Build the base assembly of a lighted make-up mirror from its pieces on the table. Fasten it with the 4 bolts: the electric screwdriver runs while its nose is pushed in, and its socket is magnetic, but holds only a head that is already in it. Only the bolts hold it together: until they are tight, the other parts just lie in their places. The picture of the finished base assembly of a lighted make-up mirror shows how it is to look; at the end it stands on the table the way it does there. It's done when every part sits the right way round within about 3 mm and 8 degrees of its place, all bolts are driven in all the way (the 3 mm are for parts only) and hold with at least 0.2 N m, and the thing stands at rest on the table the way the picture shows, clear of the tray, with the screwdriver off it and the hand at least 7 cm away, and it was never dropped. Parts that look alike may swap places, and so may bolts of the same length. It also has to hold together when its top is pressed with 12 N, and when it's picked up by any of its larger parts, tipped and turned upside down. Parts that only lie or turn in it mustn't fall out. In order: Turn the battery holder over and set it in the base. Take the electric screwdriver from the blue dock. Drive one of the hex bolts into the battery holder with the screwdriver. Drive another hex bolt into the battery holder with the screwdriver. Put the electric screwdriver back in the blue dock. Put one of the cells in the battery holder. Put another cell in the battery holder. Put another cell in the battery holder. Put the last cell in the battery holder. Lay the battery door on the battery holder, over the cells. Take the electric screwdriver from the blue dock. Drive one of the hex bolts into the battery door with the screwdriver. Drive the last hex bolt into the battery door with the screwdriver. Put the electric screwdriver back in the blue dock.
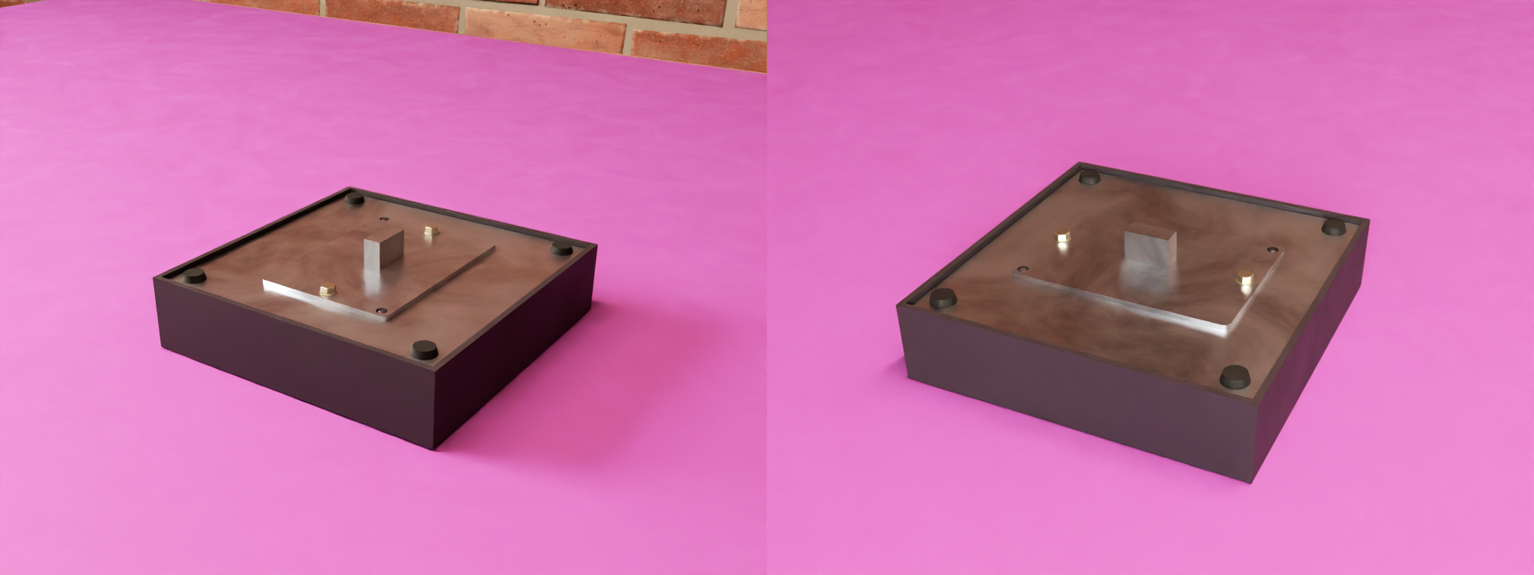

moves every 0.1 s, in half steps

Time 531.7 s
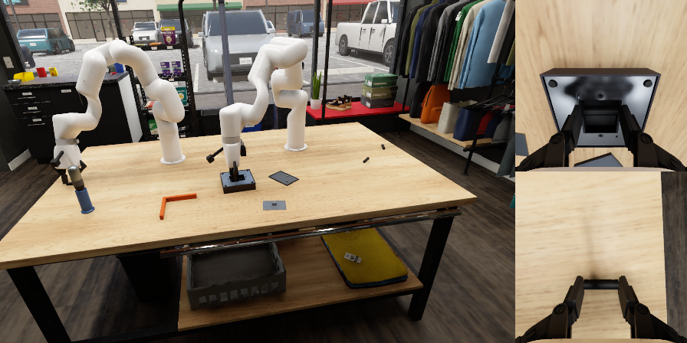C527 R286652541501595469400499496048e359525579 L471647531500600501479500598053e529527595

R496462500
R498460500
R498468500
hold
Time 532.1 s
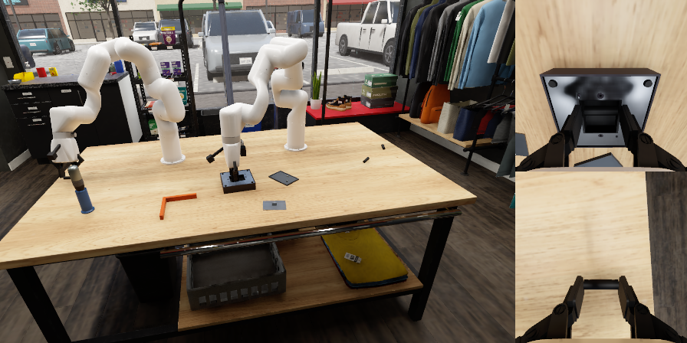C527 R285644541500595468400499496048e363522583 L471647531500600501479499598053e529527595

hold
hold
hold
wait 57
R504488496502502500500 L500488500
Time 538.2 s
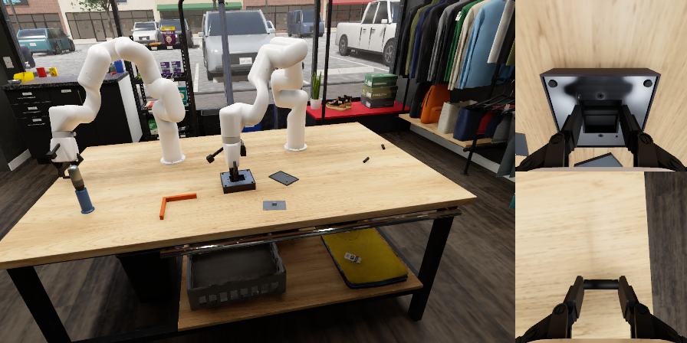C527 R285644541501595468400499496048e363522583 L471647531500600501479500598053e529527595

R511472493504506500500 L500470500
R521450488504512502500 L508456501500496500500
R538438484506516503500 L523452507500490500500
R554434470508518503500 L549456513500480500500
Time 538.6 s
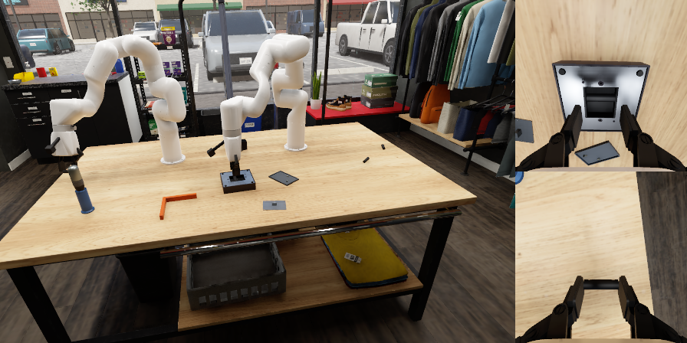C527 R290634539496596471400498504048e371518591 L473639531500600500475500597053e532524600

R573442460510520503500 L574464520502470500500
R586454453510520503500 L594476522502464500500
R590464451508520503500 L602486525500462500500
R592476452508520501500 L602492527500462500500
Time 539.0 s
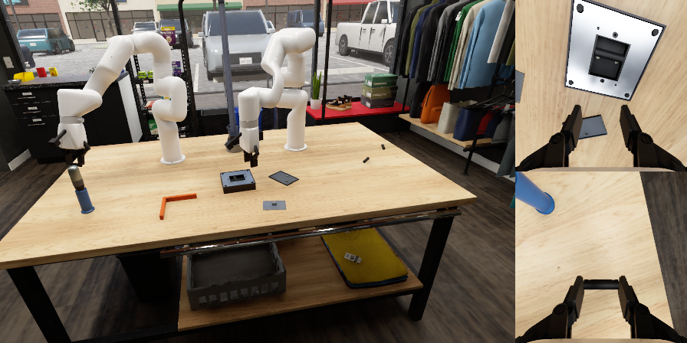C527 R308624529490597478402494519048e382517604 L491633536500600500452500588053e540518614

R591482456508520501500 L604494527502462498500
R593486460508520499500 L600494521502462498500
R599488461506520499500 L602496521500462500500
R599490462506520501500 L602500521500464500500
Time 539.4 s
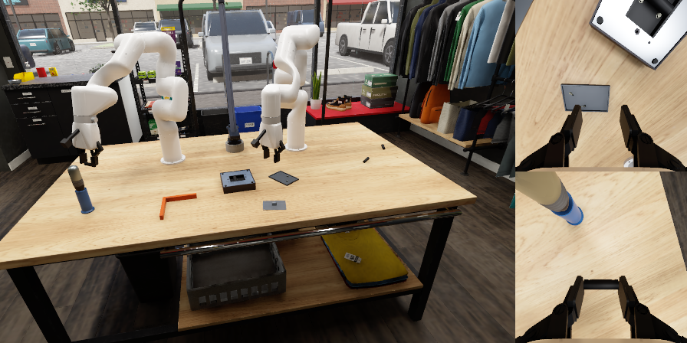C527 R329620520487598485406492533048e388517609 L514632542500600500428499570053e546516627

R598488464506520501500 L603498519500462498503
R598490464506520499500 L600500521502462498500
R599490462506520499500 L600504523502464500506
R602494465508520499500 L604506527500462500500
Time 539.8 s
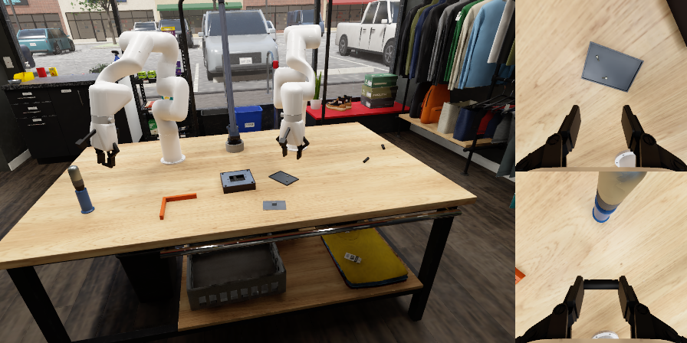C527 R351618512484598492412490547048e391517609 L537633547499600501411499547061e549517636

R600500471506518499500 L602502525500462498500
R601502477506518499500 L602500527500462498500
R604502483506520499500 L601502531500464498500
R610504490504520498500 L603504537500462498500
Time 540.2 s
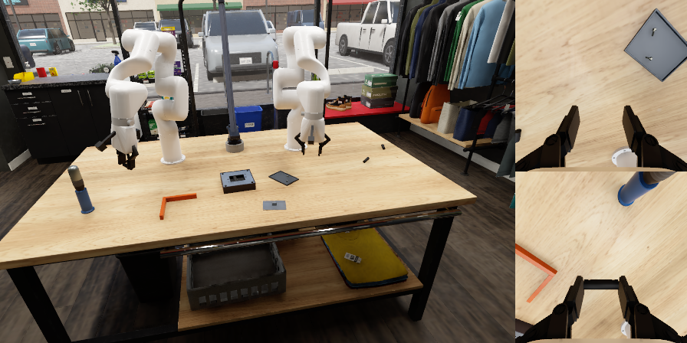C527 R373618507484599499420488559048e392517606 L559633553499600500402499519060e549518643

R609508498504520498500 L600504539500462498500
R605504499504520498500 L596504541500462500500
R606502502504518498500 L598502543500462500500
R608500506504518498500 L595502547502462498500
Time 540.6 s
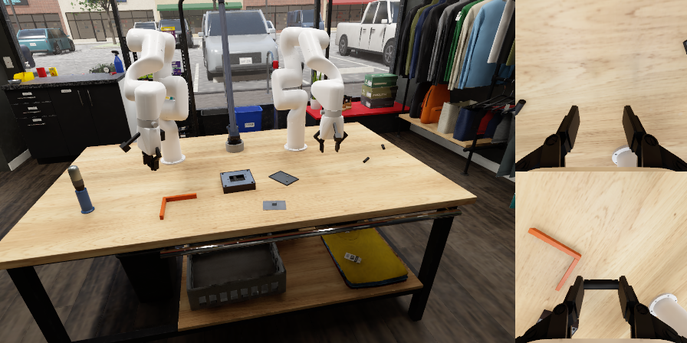C527 R397619507485599503430487570048e392517602 L580634563499600500400499490060e546519647

R605502512504520496500 L594502546502462498500
R605504517504520496500 L593504550500462498500
R602504521504520498500 L591504552500462498500
R600504523504520498500 L585506554500462498500
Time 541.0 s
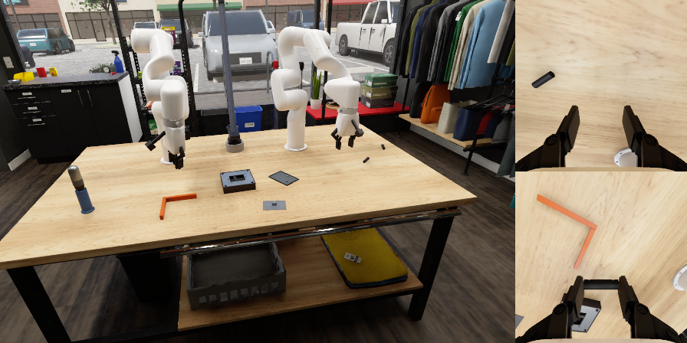C527 R420620511487599508441485579048e392517597 L600635574499600500407499462060e546518645

R602506525502520496500 L584506557500462498500
R603510529502518498500 L584506561502462498500
R599516533502518498500 L582504555502464498500
R597520535502520498500 L586508558500462500500
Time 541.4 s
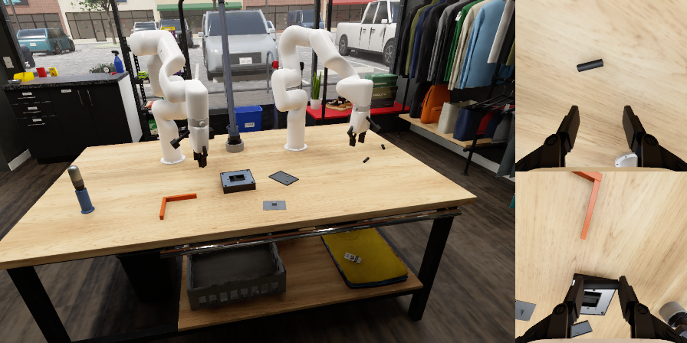C527 R442622517489599512453485587048e393518590 L618636587499600501422500437060e548517639

R595522536502520498500 L588510562500462500500
R591526534500518498500e503512450 L585510566500462498500
R591536536500518498500 L583510565500462498500
R581548531500520498500 L581512565500462498500
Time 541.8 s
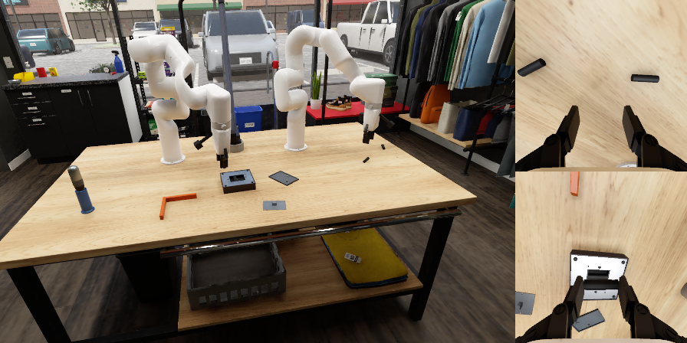C527 R462628525492599514466484593048e394520579 L637638601499600500444499417060e556517630

R569562528500518498500 L582514561500462498500
R544560517500514498500 L575518554500464500500
R529548511500512498500 L573522552502466500500
R514528504 L559522545502472500500
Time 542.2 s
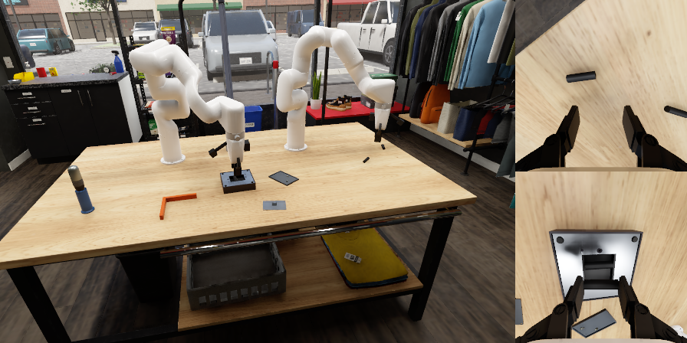C527 R474640530495599516477484596048e398526567 L654642613499600500469500405060e569520618

R504510500 L541518527500480498500
R500502500 L525512513500488498500
hold
L502500500
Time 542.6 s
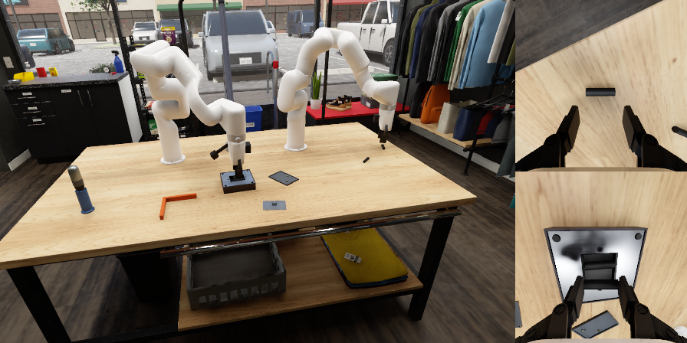C527 R474641530495599515478484596048e398526567 L660645617499600500478500402060e575523614

hold
hold
hold
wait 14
R500504500
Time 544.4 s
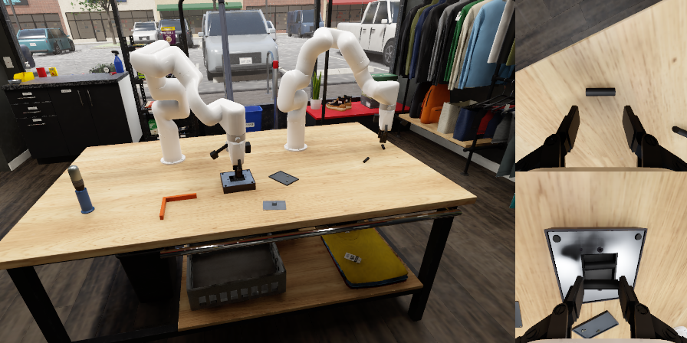C527 R474641530495599515478484596048e398526567 L660645617499600500478500402060e575523614

R500512502500502498500
R498516502
R500510500
hold
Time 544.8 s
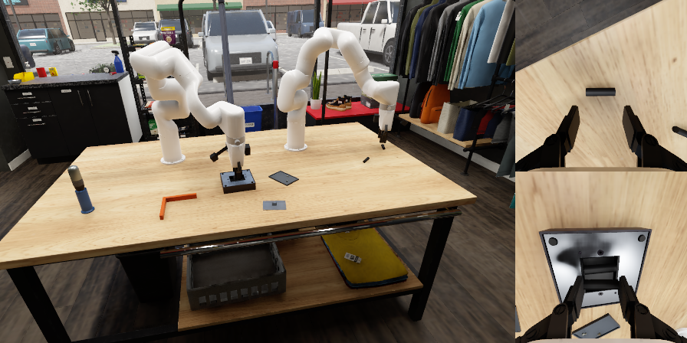C527 R474644530496599515479484596048e398527566 L660645617499600500478500402060e575523614

hold
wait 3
R500504502
R502506502
R502508500
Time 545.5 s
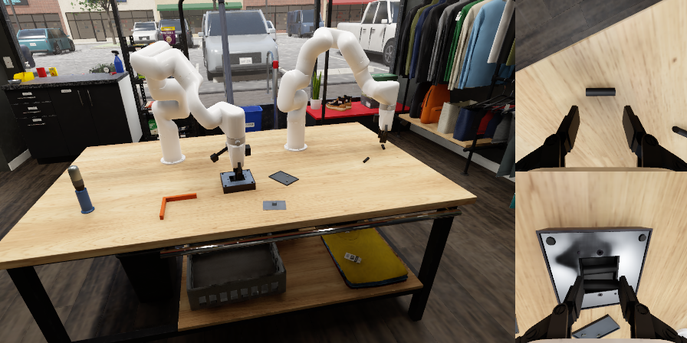C527 R474645531496599515479484596048e399527565 L660645617499600500478500402060e575523614

R502506496498500500500
R500504498494500499500
R500502500488500497500
R500502502482500496500
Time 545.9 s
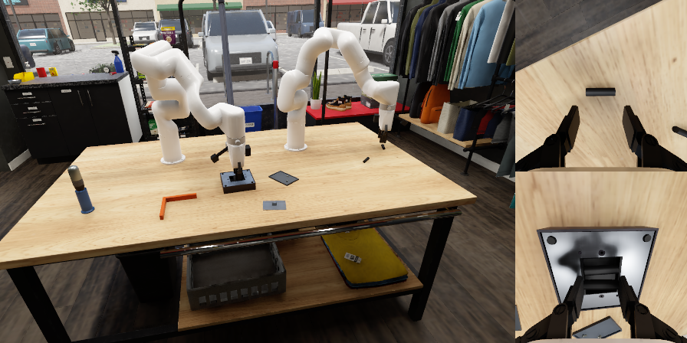C527 R475646531498600509478490597048e399526566 L660645617499600500478500402060e575523614

R500504502480500496500
R500508502486500496500
R500510500492500499500
R500510500
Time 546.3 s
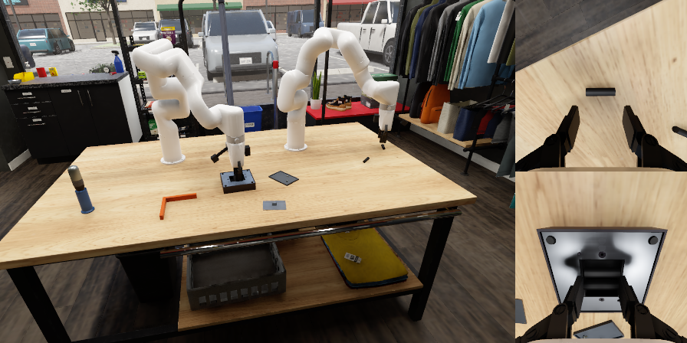C527 R475647531499600500478500598048e400525570 L660645617499600500478500402060e575523614

R502510500
R500500500
hold
hold
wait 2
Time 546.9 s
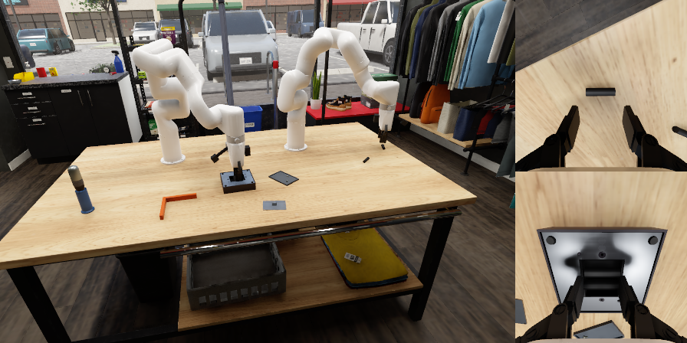C527 R475647531499600500478500598048e400525570 L660645617499600500478500402060e575523614

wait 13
R498500502
R498500500
hold
hold
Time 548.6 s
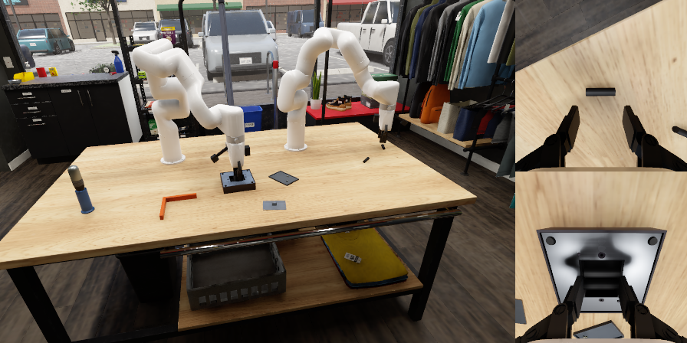C527 R474647531499600500478500598048e400525570 L660645617499600500478500402060e575523614

hold
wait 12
R500500500500500500515
R500500500500500500505
hold
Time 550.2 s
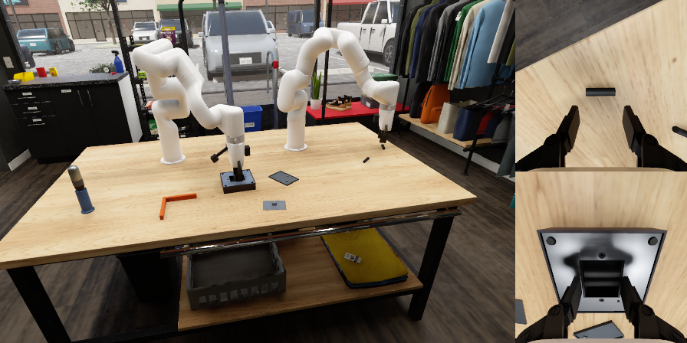C527 R474647531499600500478500598053e400525570 L660645617499600500478500402060e575523614

hold
hold
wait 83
L500500500500500500497
L506508499
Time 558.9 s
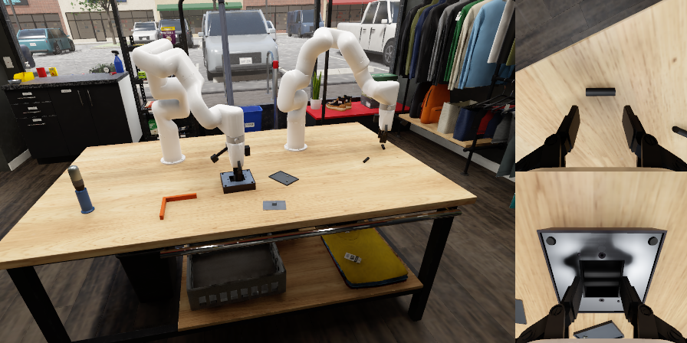C527 R474647531499600500478500598053e400525570 L660645617499600500478500402057e575523614

L512520497500498500500
L511524495
L508518499
L504514500
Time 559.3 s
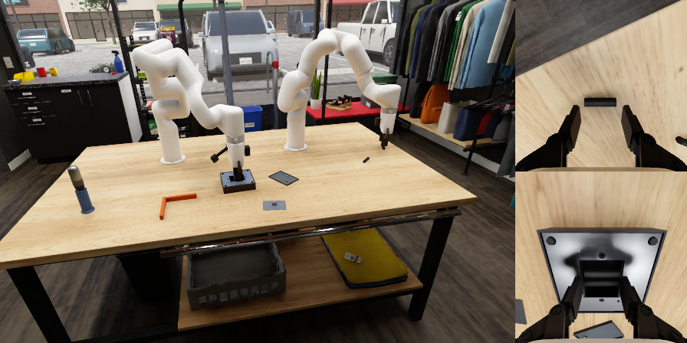C527 R474647531499600500478500598053e400525570 L662649617499600500479500402057e579525611

L500514502
L502514500
L500516502
L500510500
